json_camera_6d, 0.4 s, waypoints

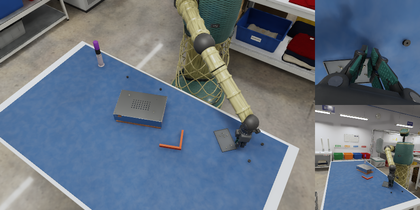R 490 228 1480, 3 59 80, -15 80 -58, 12. Base. Camera 2132, -1 -59 -81
{"arm": {"position": [0.490, 0.228, 1.480], "rotation": [0.988, 0.099, -0.116, -0.149, 0.798, -0.583], "gripper": 0.012}, "base": [0.000, 0.000, 0.000]}

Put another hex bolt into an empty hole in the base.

{"arm": {"position": [0.470, 0.236, 1.487], "rotation": [0.954, 0.220, -0.201, -0.297, 0.772, -0.563], "gripper": 0.012}, "base": [0.000, 0.000, 0.000]}
